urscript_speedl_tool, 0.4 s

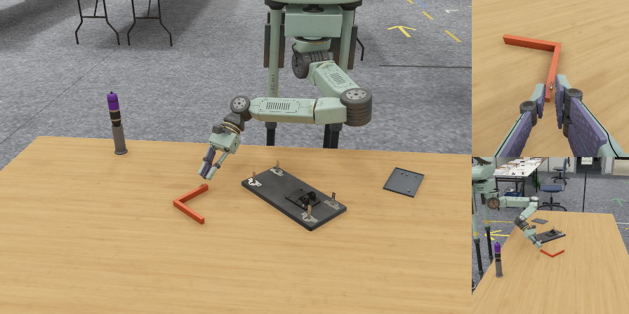R -98 734 1182, -46 63 -63, -82 -4 57, 13. Base. Camera 788, 0 50 87, 100 1 0

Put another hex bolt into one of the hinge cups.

speedl(in_tool([-0.022, 0.001, 0.004, -0.02, 0.84, 0.08]), a=5)
rq_move(227)
set_base([0.000, 0.000, 0.000])
